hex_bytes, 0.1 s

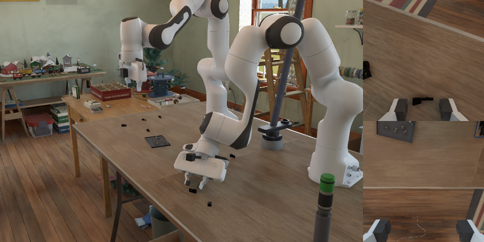R -211 311 1520, 0 100 0, 53 0 -85, 80. L 34 605 1179, -38 71 -59, -84 0 54, 38. Camera 635, -1 30 96, 100 2 0

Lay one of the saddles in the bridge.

8008008008008008000007E17FC820800800800861
